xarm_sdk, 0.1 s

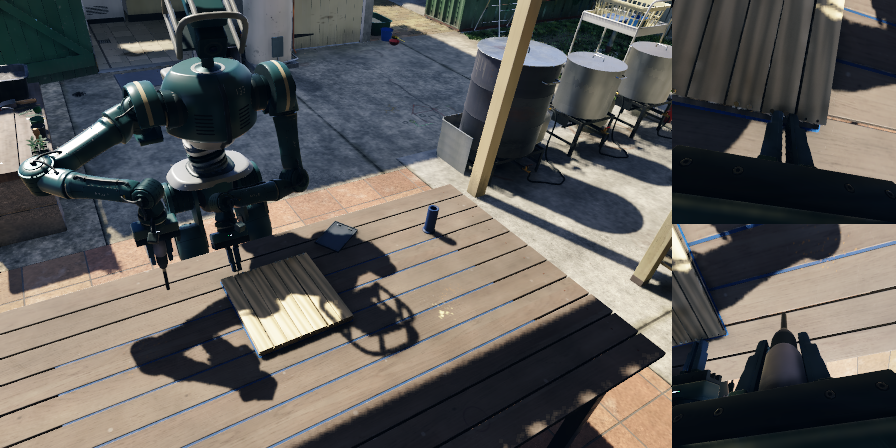R 382 -307 195, 1 0 -100, -6 -100 0, 34. L 359 -89 41, 52 -5 -85, -7 -100 2, 6. Base. Camera 1442 -494 1104, -64 46 -61, 54 84 6
right.set_servo_cartesian([382.1, -306.8, 195.1, 179.9, -0.7, -3.7])
right.set_gripper_position(263)
left.set_servo_cartesian([358.7, -89.1, 41.4, 178.8, -31.6, -3.2])
left.set_gripper_position(47)
base.move(0.0, 0.0, 0.0)

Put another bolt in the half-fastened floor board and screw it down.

right.set_servo_cartesian([382.0, -306.8, 195.9, 180.0, -0.7, -3.7])
right.set_gripper_position(186)
left.set_servo_cartesian([358.7, -88.9, 38.6, 178.7, -31.6, -3.2])
left.set_gripper_position(2)
base.move(0.0, 0.1, 0.0)
